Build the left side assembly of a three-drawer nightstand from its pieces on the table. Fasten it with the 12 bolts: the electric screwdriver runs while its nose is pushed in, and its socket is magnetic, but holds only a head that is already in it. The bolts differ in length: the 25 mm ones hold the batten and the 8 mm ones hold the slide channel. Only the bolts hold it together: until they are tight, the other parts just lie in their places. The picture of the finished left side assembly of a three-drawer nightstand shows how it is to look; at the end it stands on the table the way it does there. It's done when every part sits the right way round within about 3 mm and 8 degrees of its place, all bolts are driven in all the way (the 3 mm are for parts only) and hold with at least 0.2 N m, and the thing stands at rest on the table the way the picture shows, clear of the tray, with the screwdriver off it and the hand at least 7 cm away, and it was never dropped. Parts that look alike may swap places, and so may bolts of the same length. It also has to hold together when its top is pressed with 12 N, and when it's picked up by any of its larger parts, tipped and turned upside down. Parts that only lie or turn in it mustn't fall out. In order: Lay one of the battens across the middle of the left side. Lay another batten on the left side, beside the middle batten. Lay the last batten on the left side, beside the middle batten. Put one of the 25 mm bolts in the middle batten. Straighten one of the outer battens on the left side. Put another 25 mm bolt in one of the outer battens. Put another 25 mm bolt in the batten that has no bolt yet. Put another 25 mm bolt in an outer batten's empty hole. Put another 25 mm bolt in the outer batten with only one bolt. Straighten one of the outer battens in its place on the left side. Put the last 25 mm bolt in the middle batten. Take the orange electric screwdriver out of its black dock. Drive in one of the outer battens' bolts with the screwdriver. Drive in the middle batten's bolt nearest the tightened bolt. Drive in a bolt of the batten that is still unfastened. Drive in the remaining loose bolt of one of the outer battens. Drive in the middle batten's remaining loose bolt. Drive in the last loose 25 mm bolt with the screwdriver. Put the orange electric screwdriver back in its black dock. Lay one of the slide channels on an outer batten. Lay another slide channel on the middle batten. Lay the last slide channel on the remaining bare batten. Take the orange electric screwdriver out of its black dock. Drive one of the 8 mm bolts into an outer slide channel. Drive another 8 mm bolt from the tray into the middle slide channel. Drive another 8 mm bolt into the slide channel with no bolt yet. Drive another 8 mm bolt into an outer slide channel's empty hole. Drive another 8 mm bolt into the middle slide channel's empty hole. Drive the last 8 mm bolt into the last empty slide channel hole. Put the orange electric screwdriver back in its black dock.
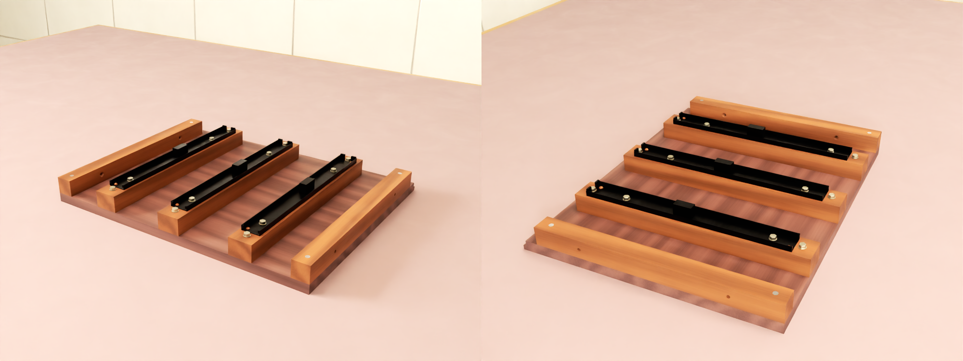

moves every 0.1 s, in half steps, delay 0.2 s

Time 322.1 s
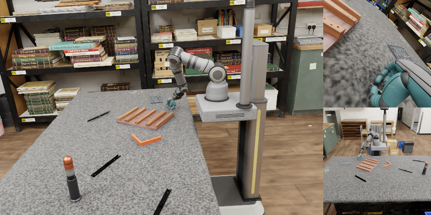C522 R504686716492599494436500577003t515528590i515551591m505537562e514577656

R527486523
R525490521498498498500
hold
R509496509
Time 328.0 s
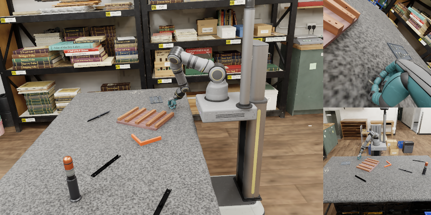C522 R505687717492599493436500577000t515532591i516544592m505537562e514578658

Re512484521
Rt500501499
hold
hold
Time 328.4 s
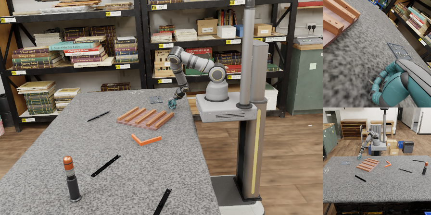C522 R505687717492599493436500577000t515533590i516544592m505537558e515577659

hold
hold
hold
hold
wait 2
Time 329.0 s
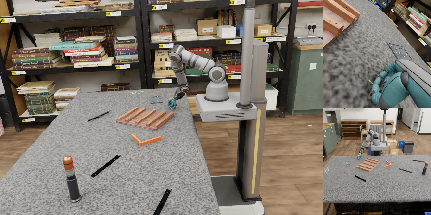C522 R505687717492599493436500577000t515533590i516544591m505537558e516576661

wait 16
R500496500
R500490500i500498499
R500482500t501501500
R500466500
R500450500
R498434502502498498500t500502500
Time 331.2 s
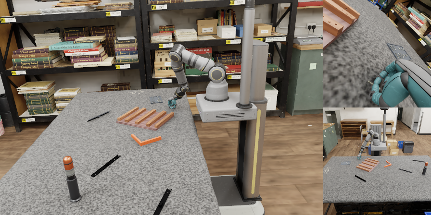C522 R506686717492599493436500577000t515533590i516543591m505537558e516575660

R497426506505498493500
R492432515511494489500
R485444526516492482500
R480464537521488475500
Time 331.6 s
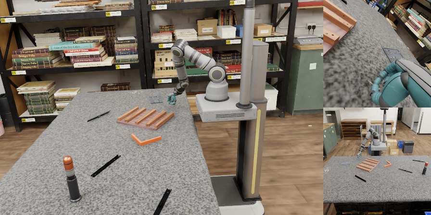C522 R505677717493600494436500577000t515533590i516544592m505537558e521566659

R475480545527486471500
R474490549531484468500
R474496551533484468500
R474498549535484468500
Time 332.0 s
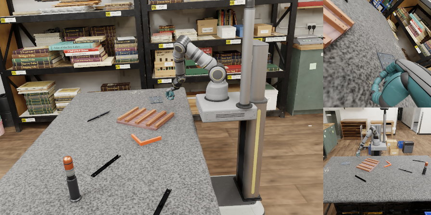C522 R503670722505600504432500573000t515533590i516544592m505537558e523562655

R476498551535484470500
R476498551535484470500
R476498551537484472500
R476498551537484472500
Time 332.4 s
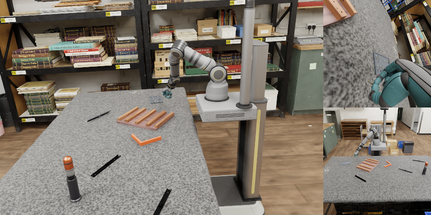C522 R500669731520595523425500567000t515533590i516544592m505537558e517568650

R476500549539482473500
R476500549539482473500
R475500547539482475500
R479500545536484478500
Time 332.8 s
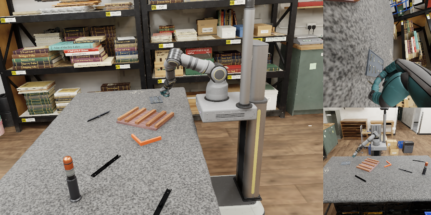C522 R497669739532585542420500560000t515533590i516544592m505537558e511580644

R482500538532486480500
R487500530524490485500
R490500519517492490500
hold
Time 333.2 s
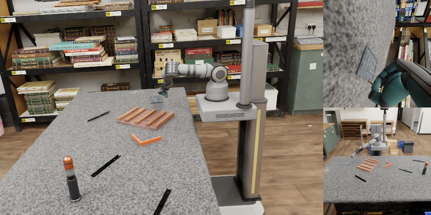C522 R493668747537570561415500552000t515533590i516544592m505537558e507596639

hold
hold
hold
hold
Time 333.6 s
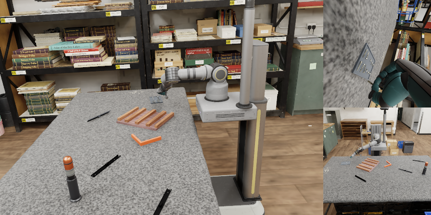C522 R492668749538564567413500550000t515533590i516544592m505537558e507603637

hold
hold
B500504500
B500514500
B500528500
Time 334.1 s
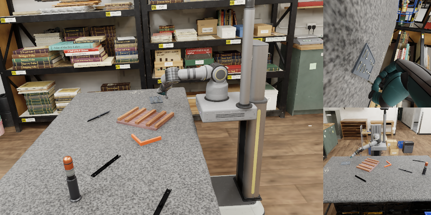C522 R492668749538564567413500549000t515533590i516544592m505537558e507603637

B501541500
B501551500
B501559499
B500564499
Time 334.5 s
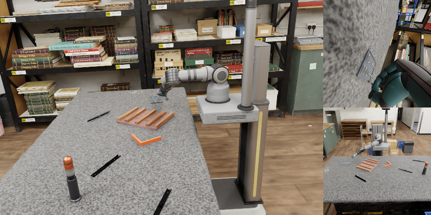C522 R492668740538564567413500549000t515533590i516544592m505537558e507603627

B500565500
B501562500
B501556500
B501547500
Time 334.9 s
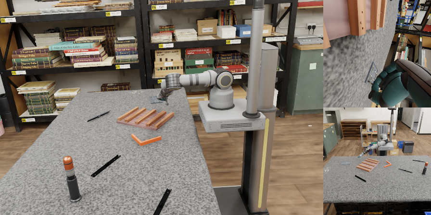C522 R492668714538564567413500550000t515533590i516544592m505537558e507603601

B500535500
B500522499
hold
hold
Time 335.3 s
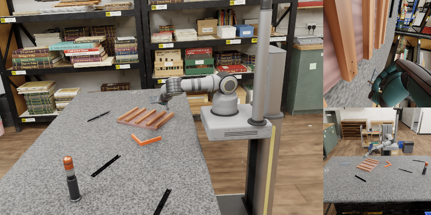C522 R492668693538564567413500550000t515533590i516544592m505537558e507603581

hold
hold
hold
hold
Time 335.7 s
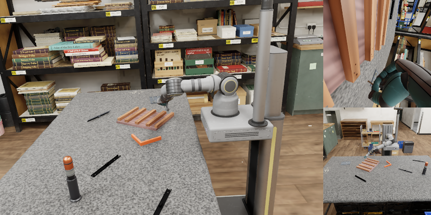C522 R492668692538564567413500550000t515533590i516544592m505537558e507603579

hold
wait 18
Rt499501499
hold
hold
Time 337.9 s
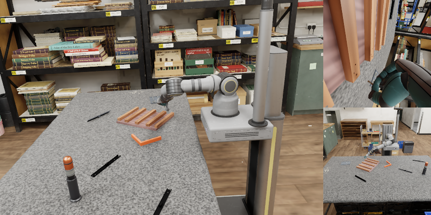C522 R492668692538564567413500550000t515533590i516544592m505537558e507603579

hold
Rt500501500
hold
hold
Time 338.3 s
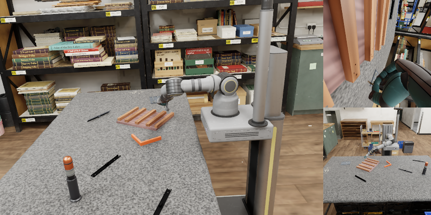C522 R492668692538564567413500550000t514533590i516544592m505537558e507603579

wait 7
R500502500
R500506498
R498514498
R496522496
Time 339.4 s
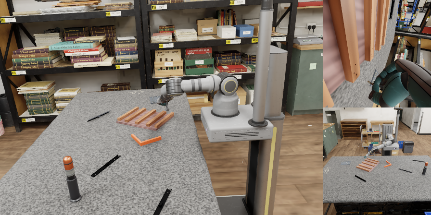C522 R492668692538564567413500550000t514533590i516544592m505537558e507603579

R496526496
R496524496t501501500
R496518496
hold
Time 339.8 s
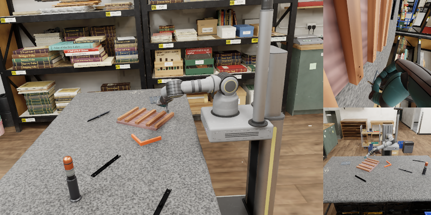C522 R492671691538564567413500550000t514533590i516544592m505537558e507605579

hold
hold
hold
hold
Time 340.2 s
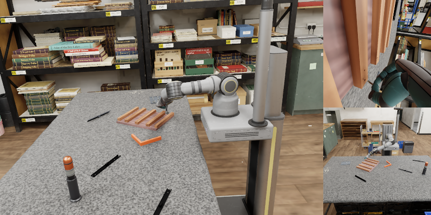C522 R491673691538564567413500550000t515533590i516544592m505537558e507607579

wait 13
Rt500501499
hold
hold
hold
hold
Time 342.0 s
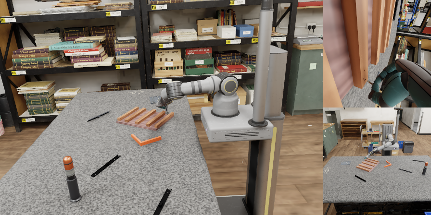C522 R491673691538564567413500550000t515533590i516544592m505537558e507607579

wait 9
R500500502
R500502502
R500504504
R500504504
R500504504
R500504502
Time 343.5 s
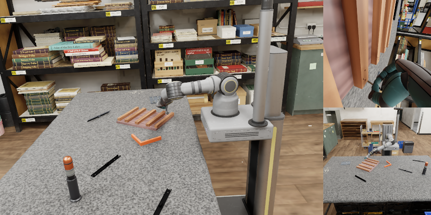C522 R491674691538564567413500550000t515533590i516543592m505537558e507608579

R500506502
hold
R500504500
hold
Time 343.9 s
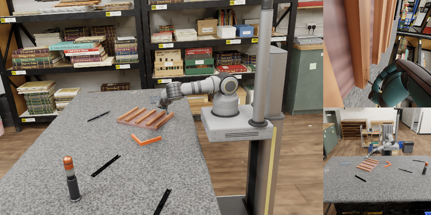C522 R491675692538564567413500550000t515533590i516543592m505537558e507608580

hold
hold
hold
Rt500501500
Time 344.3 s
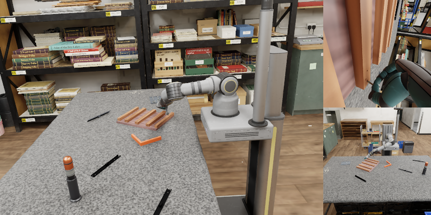C522 R492675692538564567413500550000t515533590i516543592m505537558e507609580

hold
hold
hold
hold
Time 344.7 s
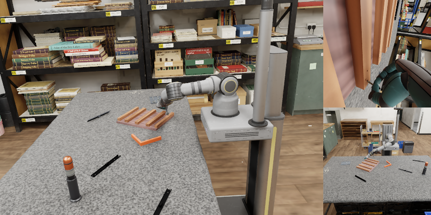C522 R492675692538564567413500550000t515533590i516543592m505537558e507609580

hold
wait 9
R498502500
hold
R498504500
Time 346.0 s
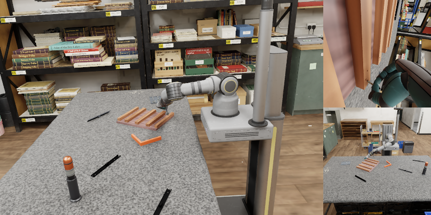C522 R491675692538564567413500550000t515533590i516543592m505537558e507609580

R498504498
R498504498
hold
R500502498
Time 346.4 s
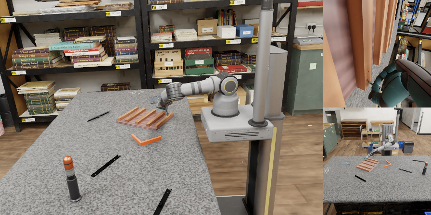C522 R491676691538564567413500550000t515533590i516544592m505537558e507609580

hold
hold
hold
hold
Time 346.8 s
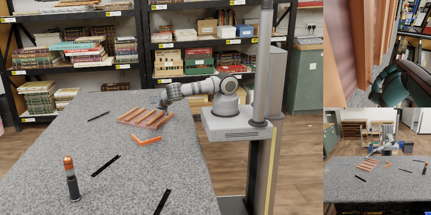C522 R491676691538564567413500550000t515533590i516544592m505537558e507609579

hold
hold
hold
hold
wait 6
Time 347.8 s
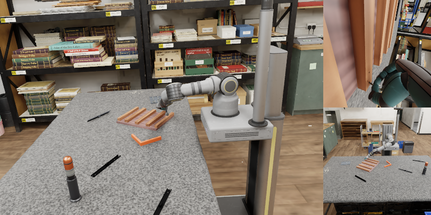C522 R491676691538564567413500550000t515533591i516544592m505537558e507609579

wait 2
R500498502
R500496502
R500494502
R500492502
R500488502
R500488502
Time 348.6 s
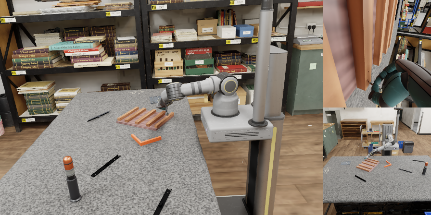C522 R491675691538564567413500550000t515533591i516544592m505537558e507609579

R502490502
R502492500
hold
hold
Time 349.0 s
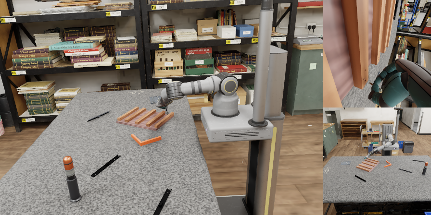C522 R491674691538564567413500550000t515533591i516544592m505537558e507608579

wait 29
R500500502
R498504502
R496506504
R495508505
hold
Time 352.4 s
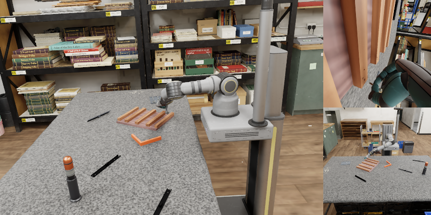C522 R491673691538564567413500550000t515533591i516544592m505537558e507607579

R496504502
hold
hold
hold
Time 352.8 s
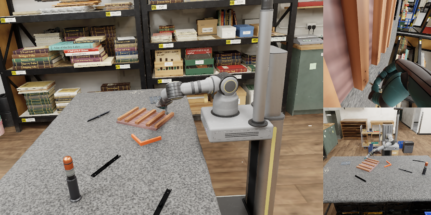C522 R491674692538564567413500550000t515533591i516544592m505537558e507608580

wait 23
Rt500502499
hold
hold
hold
hold
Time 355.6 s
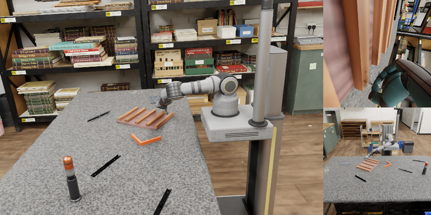C522 R491675692538564567413500550000t515533590i516544592m505537558e507608580

hold
R500498500
R500494500
R502486500
R500478500
R498472498498502502500
R493472495495506505500
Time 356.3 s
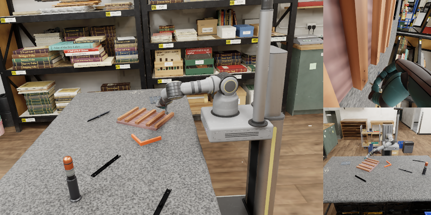C522 R491674692538564567413500550000t515533590i516544592m505537558e507607580

R487476489487514508500
R480482484481520510500
R471488477478526515500
R465492474474530519500
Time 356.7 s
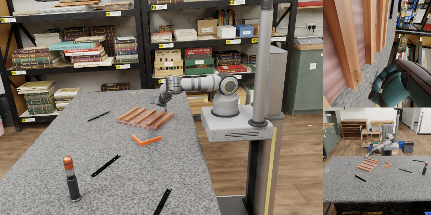C522 R490670691539567563415500553000t515533590i516544592m505537558e507601581

R462494470472534521500
R460494470473534523500
R460494468475534525500
R460494468475534527500
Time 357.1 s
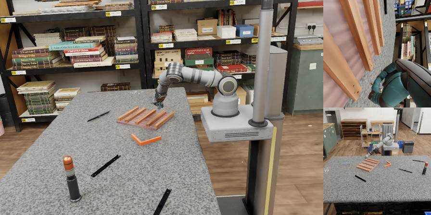C522 R485669686541579546425500566000t515533590i516544592m505537558e509586589

R462494468475534529500
R464496468477534529500
R466498468477534531500
R466500468479534531500
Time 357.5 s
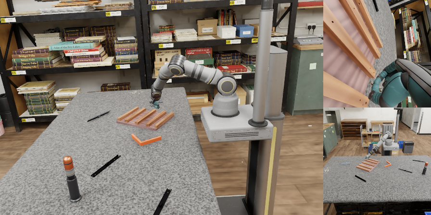C522 R479669681535589528439499579000t515533590i516544592m505537558e513579596

R466500470482534532500
R466500470484534532500
R466500470484534532500
R466500468486534534500
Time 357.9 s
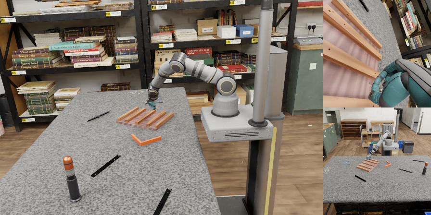C522 R473669676523596512455500589000t515533590i516544592m505537558e514576598

R464500468488534534500
R466500468490534533500
R468500469492532531500
R473500473493528529500
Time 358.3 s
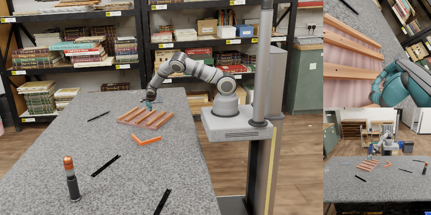C522 R467669670507600502472500596000t515533590i516544592m505537558e514575597

R480502480496520521500
R488502487498514514500
hold
R498500496
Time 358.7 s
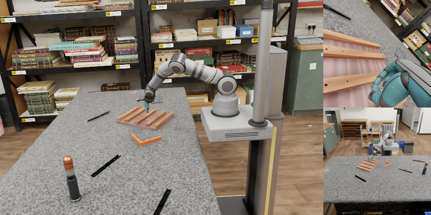C522 R463670666492600499486500599000t515533590i516544592m505537558e513576594

hold
hold
hold
hold
hold
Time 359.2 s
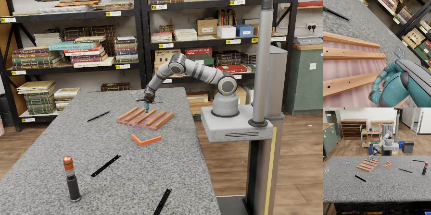C522 R462670665490599498489500599000t515533590i516544592m505537558e513576593

B500497500
B499490500
B498481500
B497471500
B496461499
B495452499
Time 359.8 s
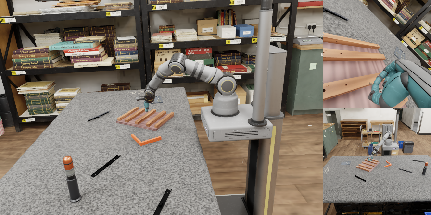C522 R463670669490599499489500599000t515533590i516544592m505537558e513576597

B495445499
B494440499
B494435499
B493431499
